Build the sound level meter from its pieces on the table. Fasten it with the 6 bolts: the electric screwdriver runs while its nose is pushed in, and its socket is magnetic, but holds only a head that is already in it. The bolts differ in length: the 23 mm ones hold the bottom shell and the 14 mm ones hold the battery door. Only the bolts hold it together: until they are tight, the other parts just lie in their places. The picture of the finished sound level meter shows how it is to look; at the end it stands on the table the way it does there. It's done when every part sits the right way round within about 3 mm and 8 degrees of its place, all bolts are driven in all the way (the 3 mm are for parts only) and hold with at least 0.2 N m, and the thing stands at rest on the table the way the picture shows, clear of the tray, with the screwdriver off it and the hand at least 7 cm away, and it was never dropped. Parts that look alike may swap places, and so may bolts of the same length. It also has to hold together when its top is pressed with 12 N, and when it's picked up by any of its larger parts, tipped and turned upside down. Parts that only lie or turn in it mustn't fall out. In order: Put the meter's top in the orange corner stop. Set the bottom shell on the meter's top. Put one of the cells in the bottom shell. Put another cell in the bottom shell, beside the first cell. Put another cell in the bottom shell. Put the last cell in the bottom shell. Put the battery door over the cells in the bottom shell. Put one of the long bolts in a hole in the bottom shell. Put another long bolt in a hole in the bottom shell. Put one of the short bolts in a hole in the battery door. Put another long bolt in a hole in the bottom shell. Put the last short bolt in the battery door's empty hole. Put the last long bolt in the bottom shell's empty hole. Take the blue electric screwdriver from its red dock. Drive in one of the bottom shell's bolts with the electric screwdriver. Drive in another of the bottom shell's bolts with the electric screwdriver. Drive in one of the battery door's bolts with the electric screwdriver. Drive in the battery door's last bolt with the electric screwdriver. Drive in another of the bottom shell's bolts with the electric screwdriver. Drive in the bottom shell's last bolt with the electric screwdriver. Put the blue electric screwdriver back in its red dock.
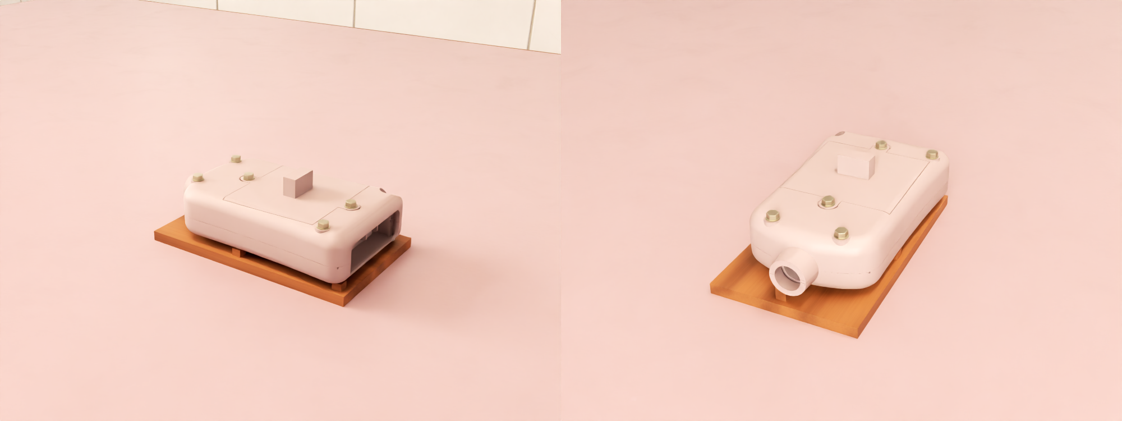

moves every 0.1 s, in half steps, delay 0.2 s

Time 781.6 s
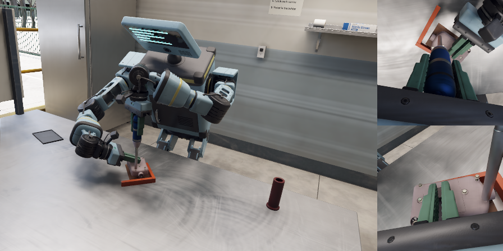C520 R463637506587537534537499407007e394607561 L461600490499600499433500574033e532572505

hold
hold
Le489536504
L500510500
hold
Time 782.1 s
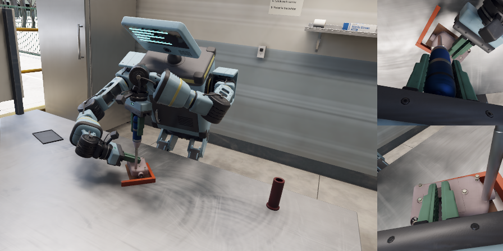C520 R463637506587537534537499407007e394607561 L461600490499600499433500574033e531575505

hold
hold
L500512500
hold
hold
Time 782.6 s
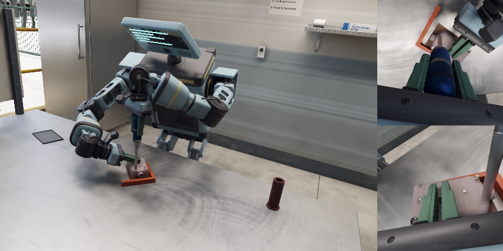C520 R463637506587537534537499407007e393608561 L461600490499600499433500574033e531576505

hold
hold
hold
L500510498
hold
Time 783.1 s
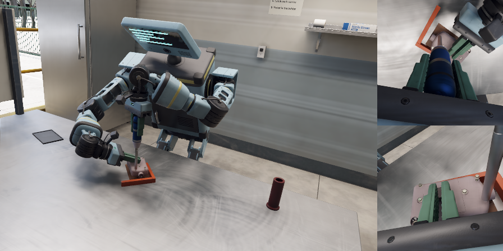C520 R463637506587537534537499407007e393608561 L461600490499600499433500574033e531576505

hold
L500510500
hold
hold
L500512498
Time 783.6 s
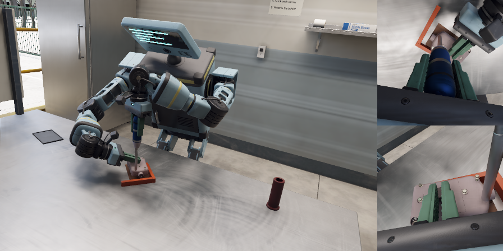C520 R463637506587537534537499407007e393608561 L461601490499600499433500574033e531577505

hold
L500510500
hold
hold
hold
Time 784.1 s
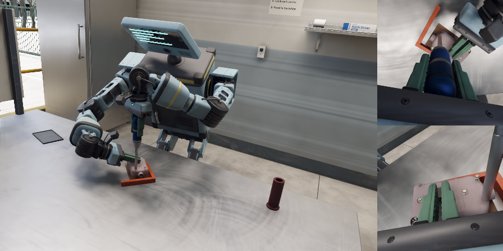C520 R463637506587537534537499407007e393608561 L461601490499600499433500574033e531577505

L500510498
hold
hold
L500510500
hold
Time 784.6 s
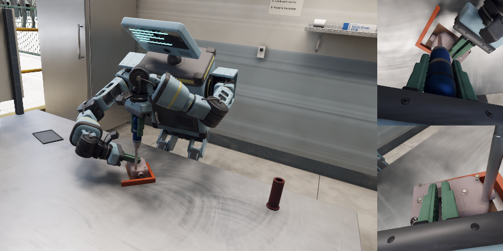C520 R463637506587537534537499407007e393608561 L461601490499600499433500574033e531577505

hold
hold
L500512498
hold
L500510500
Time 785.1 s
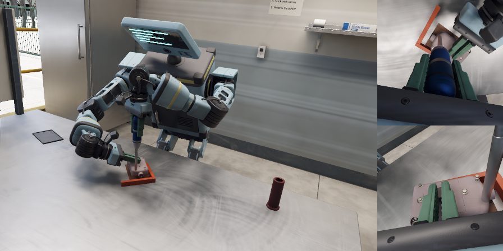C520 R463637506587537534537499407007e393608561 L461601490499600499433500574033e531577505

hold
hold
hold
hold
hold
